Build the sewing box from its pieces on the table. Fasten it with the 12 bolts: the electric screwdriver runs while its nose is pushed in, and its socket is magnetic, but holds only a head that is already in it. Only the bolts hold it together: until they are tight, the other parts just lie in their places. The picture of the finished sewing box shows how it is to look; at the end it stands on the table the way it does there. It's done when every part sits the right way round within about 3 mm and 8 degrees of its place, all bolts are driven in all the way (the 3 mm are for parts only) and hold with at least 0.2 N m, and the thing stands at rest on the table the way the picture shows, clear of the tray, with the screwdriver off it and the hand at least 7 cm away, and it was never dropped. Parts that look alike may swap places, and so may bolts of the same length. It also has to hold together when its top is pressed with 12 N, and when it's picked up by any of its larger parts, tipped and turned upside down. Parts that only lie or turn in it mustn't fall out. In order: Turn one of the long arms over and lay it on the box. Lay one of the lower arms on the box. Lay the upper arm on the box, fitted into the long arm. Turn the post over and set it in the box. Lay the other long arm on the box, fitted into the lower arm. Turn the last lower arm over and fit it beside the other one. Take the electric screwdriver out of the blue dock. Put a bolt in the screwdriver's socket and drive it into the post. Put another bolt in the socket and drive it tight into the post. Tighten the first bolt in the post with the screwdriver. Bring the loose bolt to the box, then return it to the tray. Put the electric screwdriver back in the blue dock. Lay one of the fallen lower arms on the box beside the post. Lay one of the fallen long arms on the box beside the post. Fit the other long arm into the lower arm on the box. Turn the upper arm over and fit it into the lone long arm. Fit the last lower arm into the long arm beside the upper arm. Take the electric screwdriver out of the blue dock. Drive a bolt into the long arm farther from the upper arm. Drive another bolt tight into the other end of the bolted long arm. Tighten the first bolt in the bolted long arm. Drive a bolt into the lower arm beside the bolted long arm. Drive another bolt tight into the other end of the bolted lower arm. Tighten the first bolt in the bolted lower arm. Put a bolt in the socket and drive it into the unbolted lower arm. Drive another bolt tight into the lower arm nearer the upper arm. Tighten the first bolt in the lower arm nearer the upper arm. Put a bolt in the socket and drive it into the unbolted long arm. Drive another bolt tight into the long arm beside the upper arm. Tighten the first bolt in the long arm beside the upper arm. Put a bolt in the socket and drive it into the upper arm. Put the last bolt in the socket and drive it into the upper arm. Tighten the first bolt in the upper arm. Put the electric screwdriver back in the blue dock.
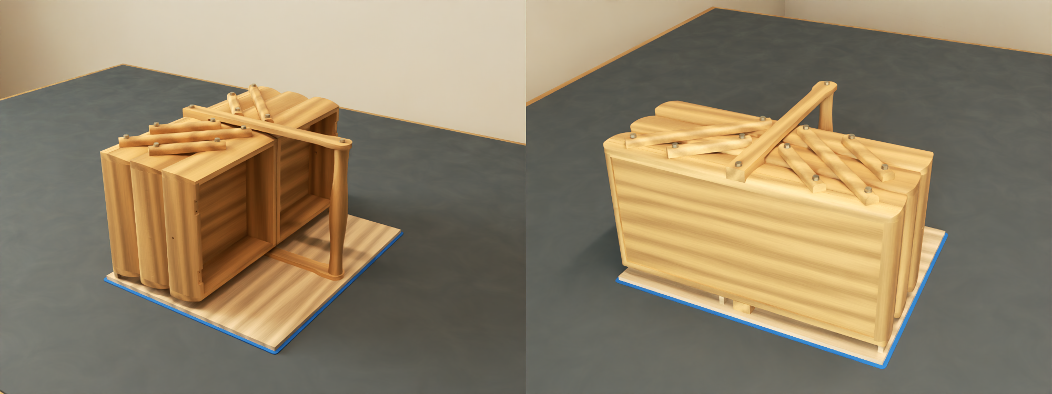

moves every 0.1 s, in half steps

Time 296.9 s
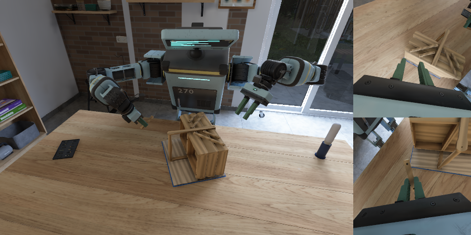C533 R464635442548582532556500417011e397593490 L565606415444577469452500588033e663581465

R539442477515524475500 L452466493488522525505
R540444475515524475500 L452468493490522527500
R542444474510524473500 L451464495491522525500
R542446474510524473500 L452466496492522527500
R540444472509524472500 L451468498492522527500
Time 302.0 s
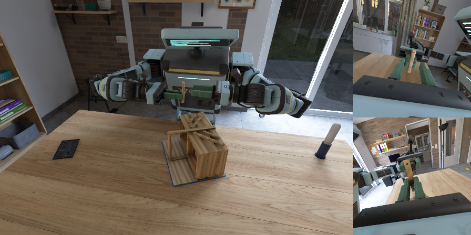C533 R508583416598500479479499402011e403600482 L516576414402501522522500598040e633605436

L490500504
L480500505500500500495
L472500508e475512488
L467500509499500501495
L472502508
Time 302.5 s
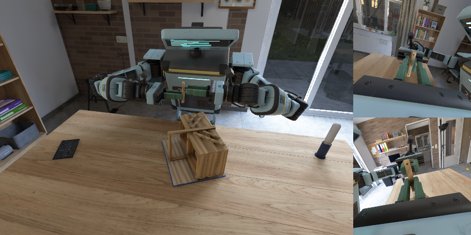C533 R508583416598501479479499402011e403600482 L510577416402500522522500598025e628607433

L480498505
L487500504
L491500503
hold
L499500499500500500503
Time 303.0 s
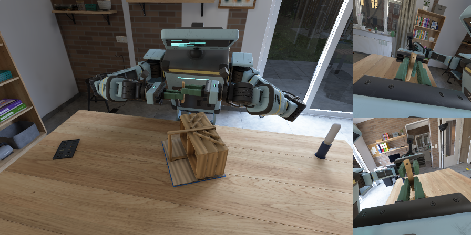C533 R508583416598500479479499402011e403600482 L507576417402500522522501598025e626607432

L500502497500500500495
L500500500500500500495
L500500500500500500495
hold
L500500500500500500495
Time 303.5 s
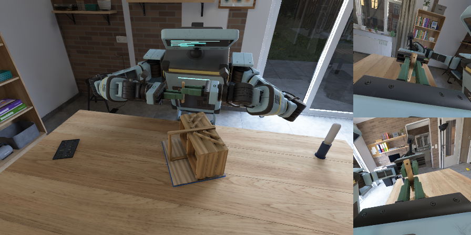C533 R508583416598500479479499402011e403600482 L507577416402500522522501598017e626607432

hold
L500500500500500500496
hold
L500500500500500500497
hold
L500500500500500500497
L500500500500500500497
L500500500500500500497
L500500500500500500497
L500500500500500500497
L500500500500500500497
L500500500500500500497
L500500500500500500497
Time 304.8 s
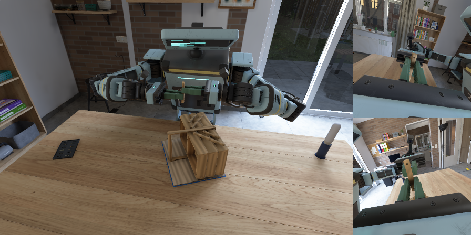C533 R508583416598500479479499402011e403600482 L507577416402500522522501598012e626607432

R500500500500500500515 L500500500500500500497
L500500500500500500497
L500500500500500500497
L500500500500500500497
L500500500500500500497
R494500503 L500500500500500500497
R487500504500500500505 L500500500500500500497
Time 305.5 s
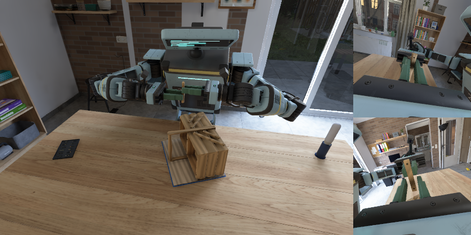C533 R508583416598501479479499402026e402600482 L507577416402500522522501598012e626607432

R477500505 L500500500500500500505
R472500508500498500507
R469500508
R473500507500500500500
R484500504
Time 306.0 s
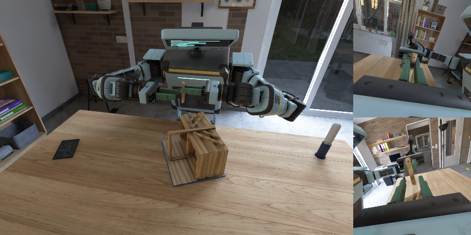C533 R501583418598501479479499402033e399601487 L507577416402500522522501598012e626607432

hold
R500500500
hold
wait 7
L503502500500500497500
L508504500499498496500
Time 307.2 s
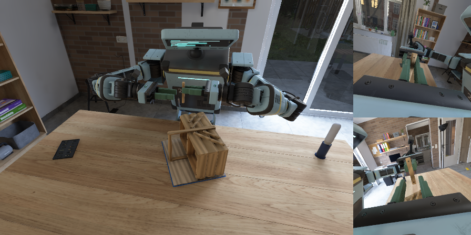C533 R500583418598501479479499402033e399601487 L507577416402501521521501598012e626606432

L514508500497492491500
L520514500497488486500
L524518502498484480500
L527526505498480474500
L527530508498478472500
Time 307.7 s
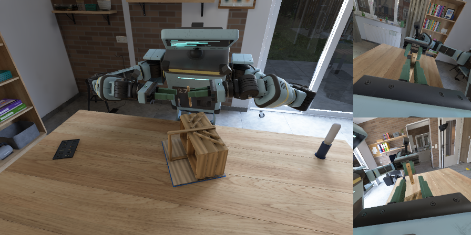C533 R500583418598501479479499402033e399601487 L513582417402518507507500600012e636597436

L525530509498478472500
L525530509499476470500
L524532510501476472500
L521532513502478470500
L520532515505478470500
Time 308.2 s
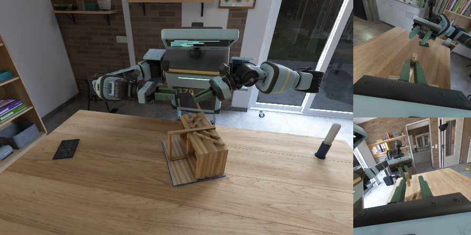C533 R500583418598501479479499402033e399601487 L519591420411544487485501599012e643580443

L520532515506476472500
L519534517506476472500e494456508
L518534519506478472500
L515534519509478472500
L515536519510476473500
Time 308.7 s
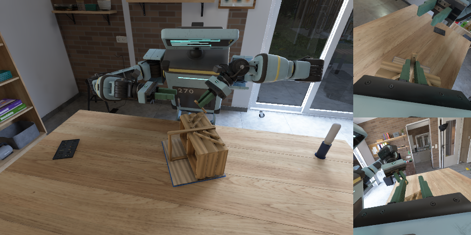C533 R500583418598501479479499402033e399601487 L524600425430566473464500593012e640569444

L515534519510476473500
L515534522512478475500
L514534520513478473500
L514534520515476475500e458480485
L512534519515476475500
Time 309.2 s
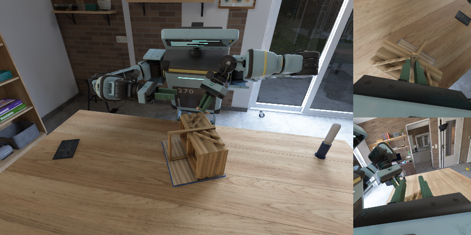C533 R500583418598501479479499402033e399601487 L528609431454583469444500583012e631562441

L512534519516478476500
L512534521517478478500
L512536521519478479500
L511536520519478479500
L512534519520478478500
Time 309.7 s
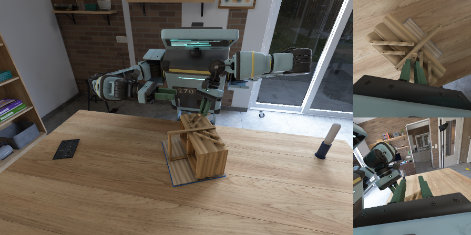C533 R500583418598501479479499402033e399601487 L531619436479595478428500569012e620558438

L512534519522478479500
L512536519522478482500
L511536517523478483500
L510534516520480486500
L508534511516484488500
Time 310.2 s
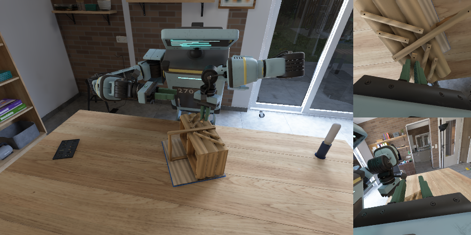C533 R500583418598501479479499402033e399601487 L534628441496600495415500553012e612560434

L505528509511488492500
L503520506507494496500
L501512501
hold
hold
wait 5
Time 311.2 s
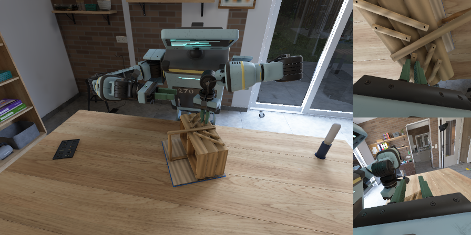C533 R500583418598501479479499402033e399601487 L535632442499600500413500550012e610563432

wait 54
L499502501
L496506501
L494508503
L494508503
L494508503
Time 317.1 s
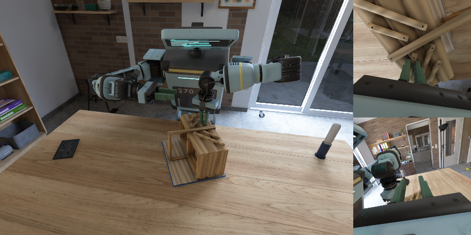C533 R500583418598501479479499402033e399601487 L533634442500600500413500550012e609564432

L496508501
L499508501
L500508500
L500506500
L500504500
